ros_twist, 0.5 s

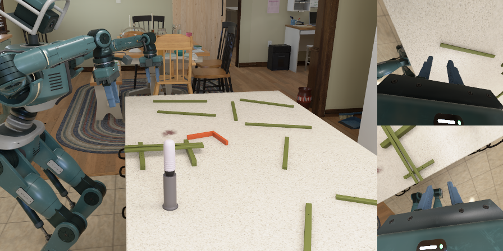R 422 -265 263, 17 0 -98, 0 -100 0, 36. L 420 431 177, 9 0 -100, 99 -9 9, 36. Base. Camera 794 -1459 622, -9 94 -34, 99 10 0

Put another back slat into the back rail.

right_twist: {linear: {x: 0.000, y: 0.000, z: 0.000}, angular: {x: 0.00, y: 0.00, z: 0.00}}
right_gripper: {position: 0.036}
left_twist: {linear: {x: -0.003, y: 0.141, z: -0.073}, angular: {x: -0.10, y: 0.06, z: 1.27}}
left_gripper: {position: 0.036}
cmd_vel: {linear: {x: 0.000, y: 0.000}, angular: {z: 0.000}}
